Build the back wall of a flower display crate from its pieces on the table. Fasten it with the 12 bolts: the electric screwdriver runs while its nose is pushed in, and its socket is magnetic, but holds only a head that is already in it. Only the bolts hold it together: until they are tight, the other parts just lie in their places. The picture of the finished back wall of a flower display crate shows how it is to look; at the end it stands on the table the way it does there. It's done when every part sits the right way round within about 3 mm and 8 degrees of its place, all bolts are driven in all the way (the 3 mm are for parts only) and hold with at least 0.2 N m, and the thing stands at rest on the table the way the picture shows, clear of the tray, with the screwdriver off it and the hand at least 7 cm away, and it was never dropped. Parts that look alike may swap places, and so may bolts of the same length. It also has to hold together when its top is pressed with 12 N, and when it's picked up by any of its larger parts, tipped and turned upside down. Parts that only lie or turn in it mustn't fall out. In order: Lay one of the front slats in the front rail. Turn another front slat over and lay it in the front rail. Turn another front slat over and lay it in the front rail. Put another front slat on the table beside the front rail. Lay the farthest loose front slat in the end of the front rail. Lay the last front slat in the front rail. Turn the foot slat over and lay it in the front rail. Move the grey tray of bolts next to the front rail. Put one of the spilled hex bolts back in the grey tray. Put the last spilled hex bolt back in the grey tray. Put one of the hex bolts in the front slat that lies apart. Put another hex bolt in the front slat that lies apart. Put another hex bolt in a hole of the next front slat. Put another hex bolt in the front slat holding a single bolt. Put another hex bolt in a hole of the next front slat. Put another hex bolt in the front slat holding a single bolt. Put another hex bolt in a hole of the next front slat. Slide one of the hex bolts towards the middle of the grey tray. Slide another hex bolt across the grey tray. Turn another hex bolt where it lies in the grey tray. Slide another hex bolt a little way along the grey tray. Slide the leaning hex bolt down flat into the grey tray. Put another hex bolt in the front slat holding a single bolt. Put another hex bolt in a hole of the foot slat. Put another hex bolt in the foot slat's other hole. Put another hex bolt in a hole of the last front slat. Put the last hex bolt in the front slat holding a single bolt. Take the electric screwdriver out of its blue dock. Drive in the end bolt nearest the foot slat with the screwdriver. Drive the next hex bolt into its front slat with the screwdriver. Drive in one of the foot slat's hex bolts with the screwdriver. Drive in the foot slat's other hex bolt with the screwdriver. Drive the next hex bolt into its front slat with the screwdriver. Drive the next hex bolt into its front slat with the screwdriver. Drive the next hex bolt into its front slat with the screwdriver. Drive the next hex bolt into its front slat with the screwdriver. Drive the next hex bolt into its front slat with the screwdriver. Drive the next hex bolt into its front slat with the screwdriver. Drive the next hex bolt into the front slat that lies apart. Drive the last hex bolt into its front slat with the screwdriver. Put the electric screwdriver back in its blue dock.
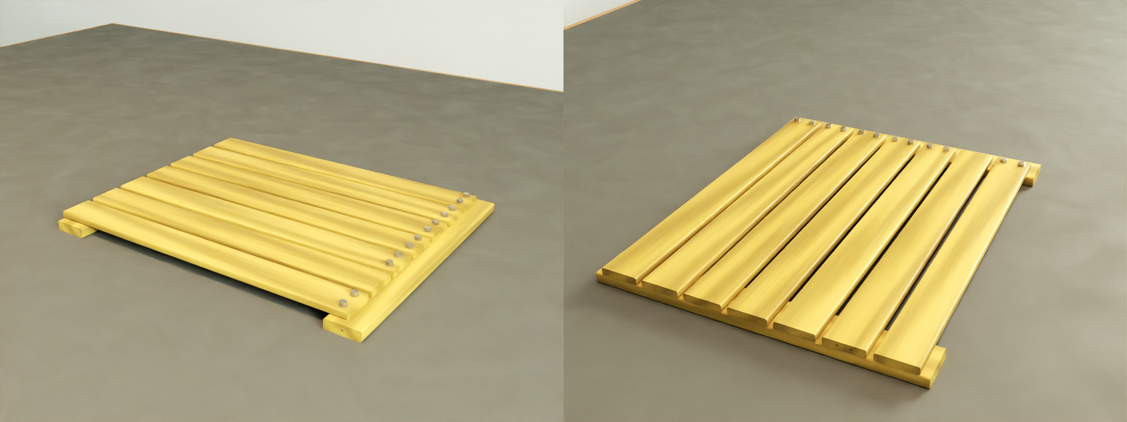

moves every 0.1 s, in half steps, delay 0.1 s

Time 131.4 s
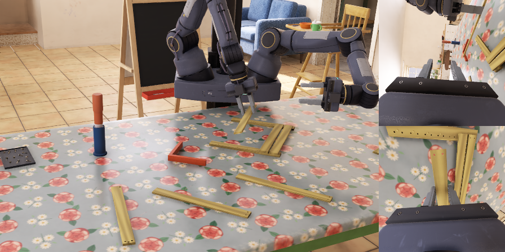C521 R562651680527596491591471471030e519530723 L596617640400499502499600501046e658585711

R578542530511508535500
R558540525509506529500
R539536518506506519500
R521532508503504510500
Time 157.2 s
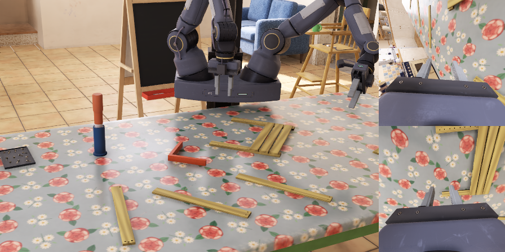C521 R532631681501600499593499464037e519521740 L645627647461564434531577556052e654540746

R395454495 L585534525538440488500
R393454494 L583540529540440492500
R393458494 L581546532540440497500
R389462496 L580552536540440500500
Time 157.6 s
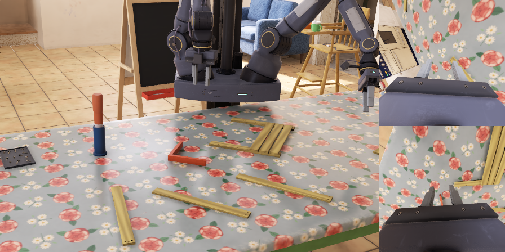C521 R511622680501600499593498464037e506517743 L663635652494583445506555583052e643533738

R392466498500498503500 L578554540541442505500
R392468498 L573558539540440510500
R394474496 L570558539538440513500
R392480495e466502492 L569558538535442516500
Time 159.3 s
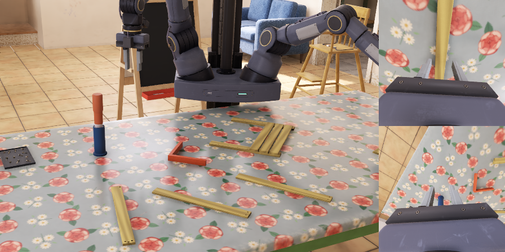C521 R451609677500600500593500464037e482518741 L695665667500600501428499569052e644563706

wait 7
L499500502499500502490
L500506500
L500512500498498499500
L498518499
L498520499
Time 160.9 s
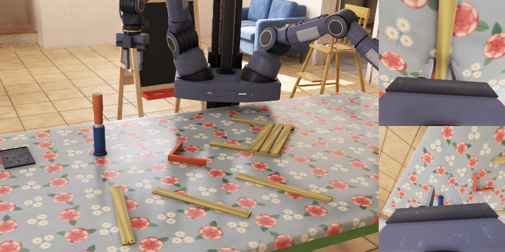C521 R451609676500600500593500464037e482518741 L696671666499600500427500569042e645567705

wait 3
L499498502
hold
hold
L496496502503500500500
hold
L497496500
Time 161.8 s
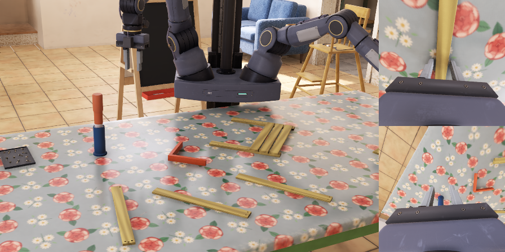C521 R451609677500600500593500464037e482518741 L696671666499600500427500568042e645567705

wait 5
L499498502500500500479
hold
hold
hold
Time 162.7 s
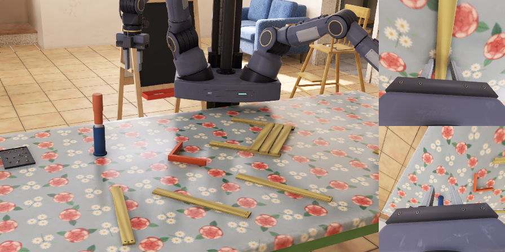C521 R451609677500600500593500464037e482518741 L695671666499600501427499568038e645567705

hold
hold
L499494502
L499486502
L502472501
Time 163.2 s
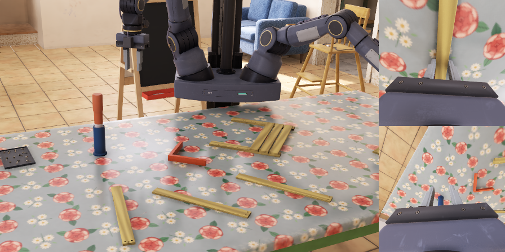C521 R451609677500600500593500464037e482518741 L695671666499600501427499568030e645567705

L500456500
L498448499
L499456502
L499470504
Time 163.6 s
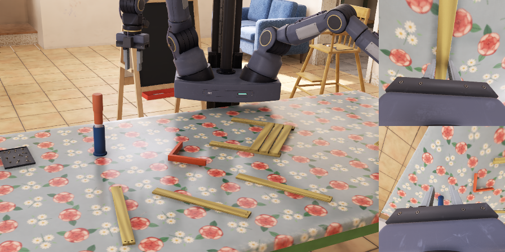C521 R451609677500600500593500464037e482518741 L696662666500600500427499568030e643563706

hold
L499494502
hold
hold
hold
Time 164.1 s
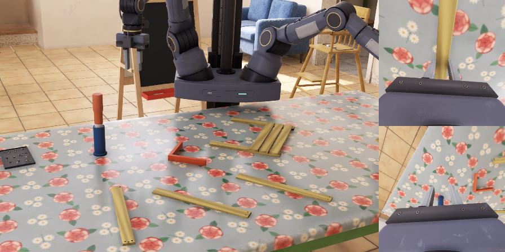C521 R451609677500600500593500464037e482518741 L696660666499600501427499568030e643560707

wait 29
B500499502
B499496507
B498492515
B497488524
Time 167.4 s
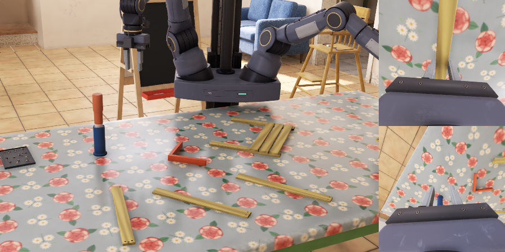C521 R452609675500600500594500466037e482518740 L696660668499600501426499567030e643561708

B497483533
B496479541
B495475548
L497496500 B495472554
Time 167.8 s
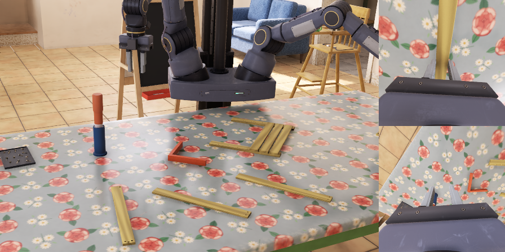C521 R456609668500600500597500476037e479518736 L700660686499600501420499560030e643560719

B495468562
B494465568
B493463571
B493461576
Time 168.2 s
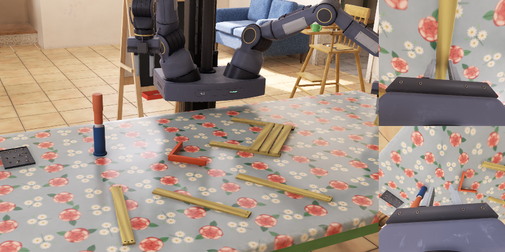C521 R465609656500600500600500494037e476518727 L701660718499600501410499544030e639560739

B494459580
B494457583
B493455586
B493456586
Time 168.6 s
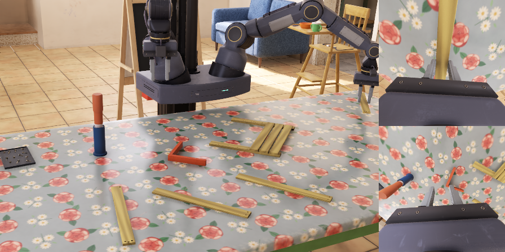C521 R479609642500600500598500517037e473518715 L694660759499600500402499521030e630561764

B493456586
B493456585
B493457583
B494459580
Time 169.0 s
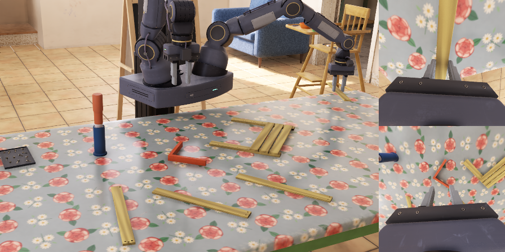C521 R497609633500600500591500541037e473518701 L677660799499600500400499496030e613561788

B494460578
B494461575
B493464569
B494467563
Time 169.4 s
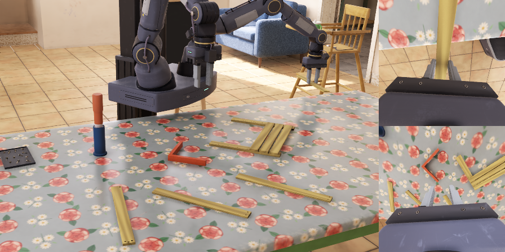C521 R515609628500600500580500561037e477518690 L653660830499600500403499474030e593561805

B495472555
B495475550
B496478543
B497482534
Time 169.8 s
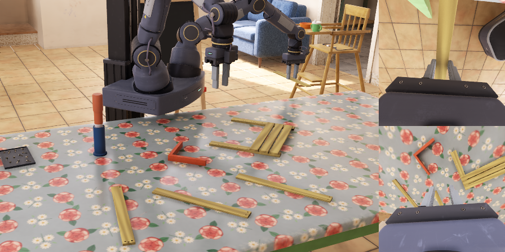C521 R528609627500600500569500572037e481518681 L633660848499600500409499459030e576561815

B497486527
B498491518
B499495509
hold
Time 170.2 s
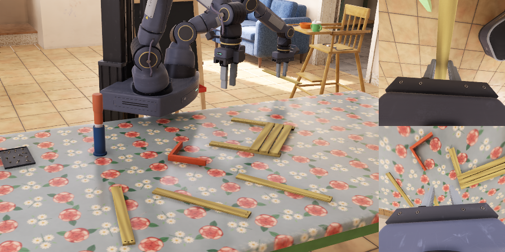C521 R534609628500600500564500577037e483518678 L623660855499600500412499453030e567560819

hold
L497498500
hold
hold
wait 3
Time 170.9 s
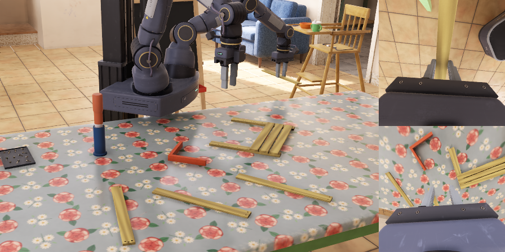C521 R534609628500600500564500577037e483518677 L623660855499600500412499453030e567560819

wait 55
R497494500 L498494499
R497488500500500500515 L498486499501502498500
R501480508502500497500 L496476492502508497500
R511474523508498493500 L494466478504514491500
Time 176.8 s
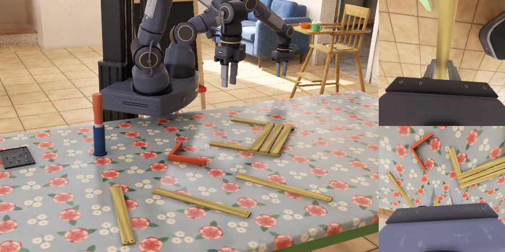C521 R534608628500600500564500577037e483517678 L623658855500600500411500454030e566560818

R520472544515496489500 L494452461506526482500
R528472563522494484500 L494444444508538476500
R537472584528492478500 L494438426508548469500
R542476602533490475500 L491438414506554465500
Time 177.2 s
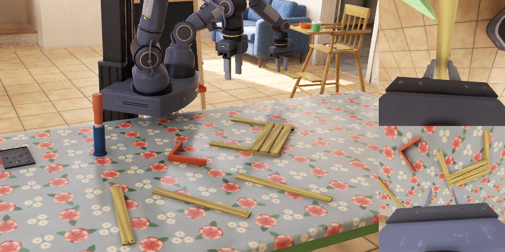C521 R539602638509599512560485578052e478516677 L622649846514599503404514474030e559547815

R546482610537490473500 L489438407503558462500
R550488608537490473500 L487444409498558462500
R551494609539490474500 L489450407493560462500
R550498611538490476500e522502501 L487452406490560463500
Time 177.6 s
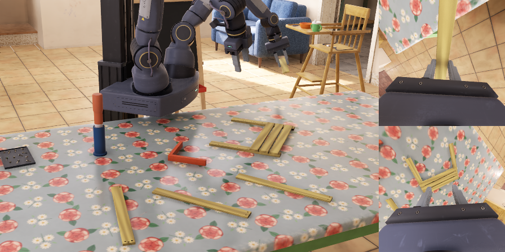C521 R550599661525589538549455574052e473516675 L620637827540591493410541514030e542531817

R546504610539490477500 L491452401486560462500
R541508610539490477500 L490454399482560464500
R541512610541492475500 L488460397476560468500
R540512608539492477500 L486464401472558470500
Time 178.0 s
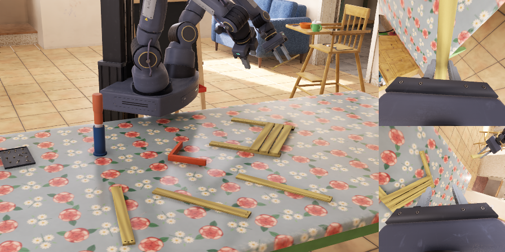C521 R559600684535570563534428561052e478517675 L618628806553577464437564543030e530529829

R539518606540492480500e567522500 L482466400470558473500
R538526604540490480500 L476468398467560474500
R538534600539492481500 L473470398464560478500
R541540600539492481500 L469474403461560482500
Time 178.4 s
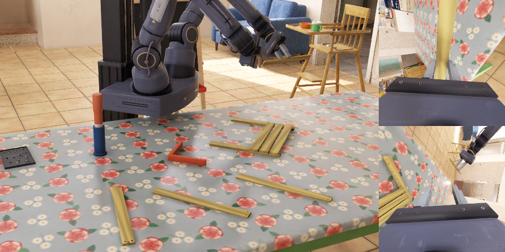C521 R568604707538544581519410540052e490521675 L614621785543556429471583548030e530536840

R542542598539492484500 L467480406461560486500
R541542592537492483500e609576503 L469486410460560490500
R536538586533492485500 L467490409461560496500
R529532578528494488500 L466492411461558499500
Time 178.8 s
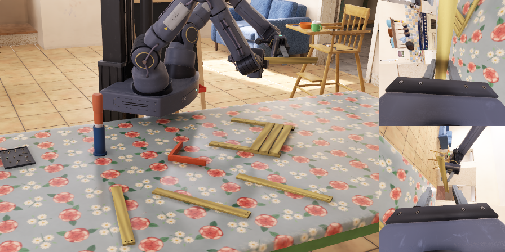C521 R577612727536516592506401515052e512534674 L608618765509529405496596529030e542551846

R524522569523496492500 L466492418464552501500
R521514563516498495500 L472494433469544505500
R518508550508500496500 L481496454479532505500
R514502542 L486498468486522505500
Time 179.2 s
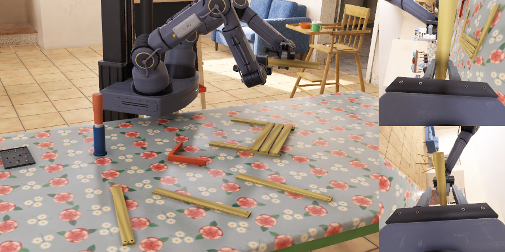C521 R583616742533500594500400500052e525546676 L602617750474505404501600505030e559570841

R508500530500500500500 L491496481493512502500
R503498520 L494496491
R500498507
R499498502
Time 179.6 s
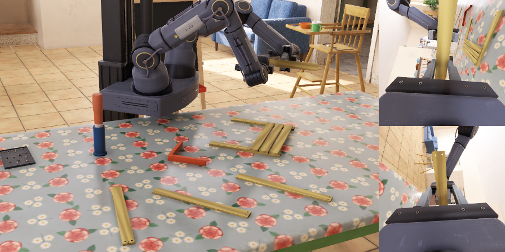C521 R585616748533500594500400500052e528548679 L601616746466501406499600501030e563576837

hold
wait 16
R498498499501500498490
R499498502
R500500503500500500500
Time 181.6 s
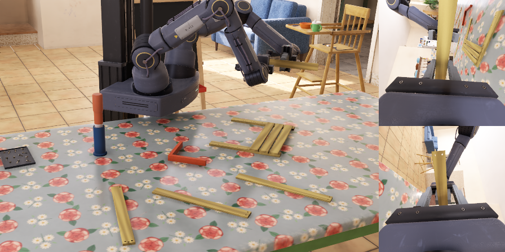C521 R585616748534500594500400500052e528548680 L601616746467501406499600501030e563576837

R501500508e505502514
R504498515502498501500
R504498518
R503498512500500500500
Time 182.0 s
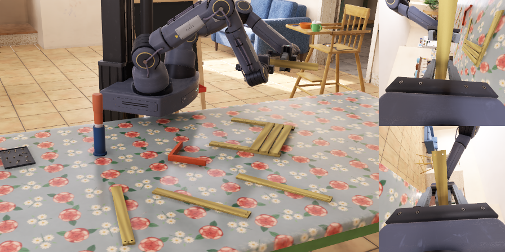C521 R586616750533499594500400499047e529549682 L601616746467501406499600501030e563576837

R500498507
R499496504
hold
R497498500
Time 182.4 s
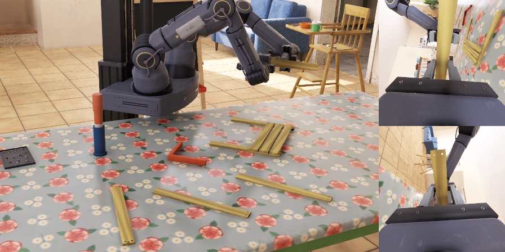C521 R587616752533500594500400499042e529549683 L601616746467501406499600501030e563576837

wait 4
R497498500
R499498502
hold
R499498502
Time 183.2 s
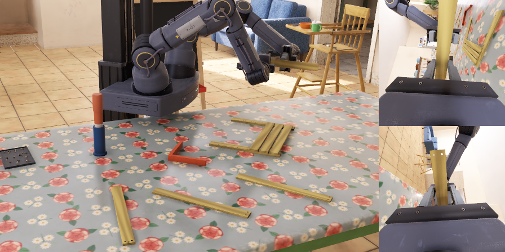C521 R587616752533500594500400499042e529549683 L601616746467501406499600501030e563576837

hold
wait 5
R497500500
R498502499
hold
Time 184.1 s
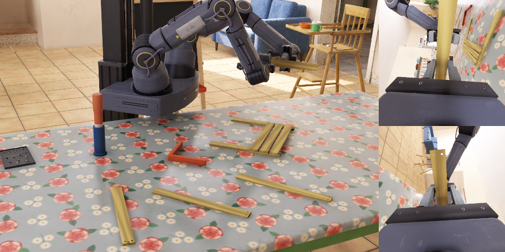C521 R587616753533500594500400499042e529549683 L601616746467501406499600501030e563576837

hold
R497498498
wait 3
R497498500500500500479
hold
hold
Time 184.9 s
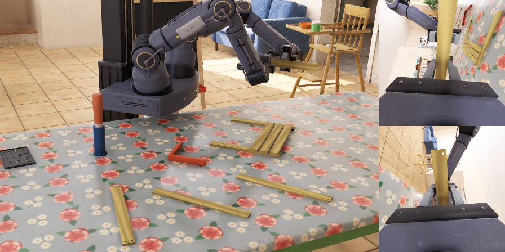C521 R587617753533500594500400499042e529549683 L601616746467501406499600501030e563576837

R497498498
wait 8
L497498500500500500516
hold
hold
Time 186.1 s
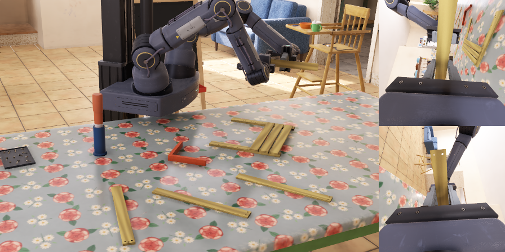C521 R587616753533500594500400499030e529549683 L601616746467501406500600501030e563576837

hold
hold
hold
hold
L499498504
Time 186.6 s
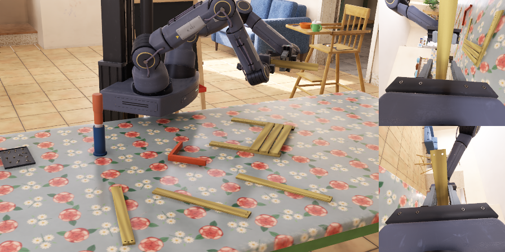C521 R587617753533500594501400500030e529549683 L601616747467501406499600501046e563576837

L502498514
L506498529
L511498543
L512498544
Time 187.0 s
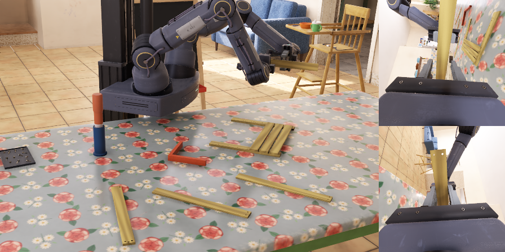C521 R587617753533500594501400499030e529549683 L602616751467501406499600501046e563576838

L511498533
L505498516
hold
hold
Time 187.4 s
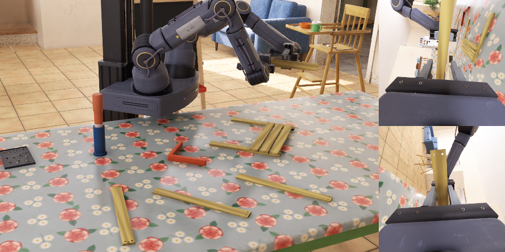C521 R587617753533500594501400500030e529549683 L604616757467501406499600501046e562576840

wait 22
R498490499
R502482497500502500500
R511480488494506501500
R522482477489512505500
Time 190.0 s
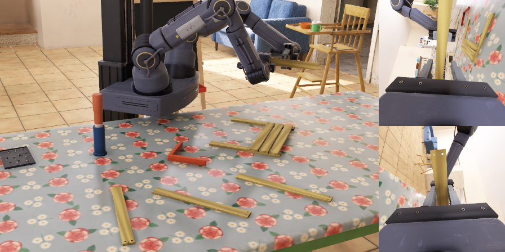C521 R587615752533500594501400500030e529548683 L604616757467501406499600501046e562576840

R541486461482520507500
R556494447475528511500
R573506434468534516500
R579514429467540521500e481472526
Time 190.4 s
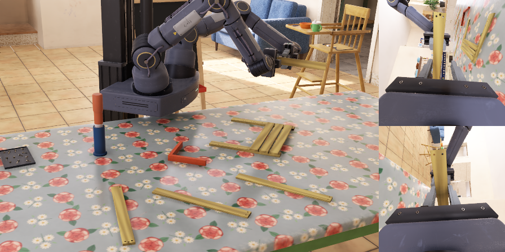C521 R596613745545513588507401511030e523542683 L604616757467501406499600501046e562576840

R580522425468542524500
R571524423468544526500
R552532419468546531500
R533540415470546535500
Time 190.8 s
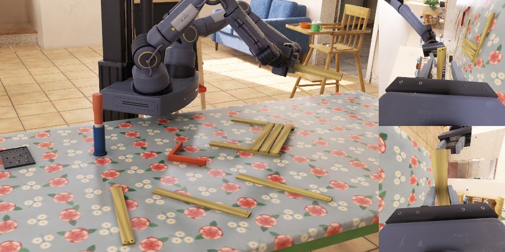C521 R612617730563541566529409528030e520537688 L604616757467501406499600501046e562576840

R509550413472548539500e497494565
R494558414475550541500
R478560419479550542500
R465562422482548544500
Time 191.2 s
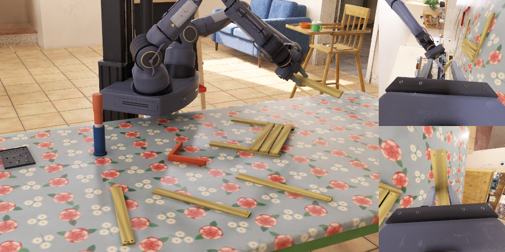C521 R616628712565569532563428529030e519535701 L604616757467501406499600501046e562576840

R448558432487546545500e514546612
R431556445491544543500
R410558457495542541500
R397560464498540540500
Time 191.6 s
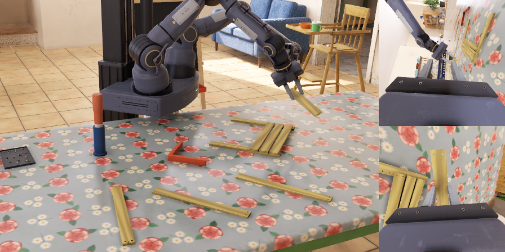C521 R607640698546588506588453509030e521542721 L604616757467501406499600501046e562576840

R394556472500538540500
R398550477504536538500e508532536
R402550478507534535500
R411550479506530529500
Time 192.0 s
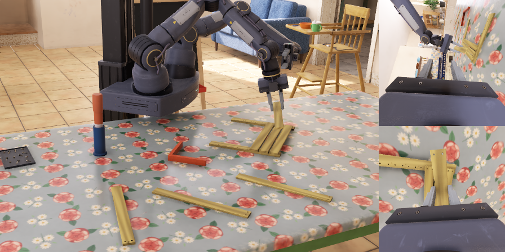C521 R587651692521598497596479483030e522548731 L604616757467501406499600501046e562576840

R426548483507524525500
R448540489505516516500
R470534493503510510500
R485528497
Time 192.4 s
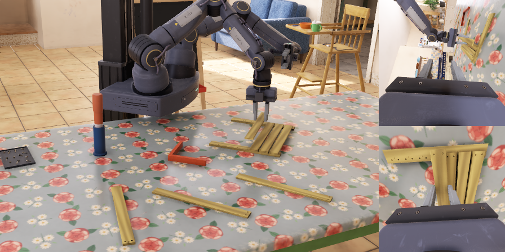C521 R572661689503600499594497465030e526553730 L604616757467501406499600501046e562576840

R494518498
R497510498
R498504499
hold
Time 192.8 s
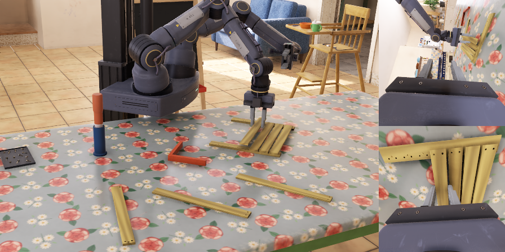C521 R570666688501600499593499464030e527555730 L604616757467501406499600501046e562576840

hold
hold
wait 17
R498500499502500501500
R497502500
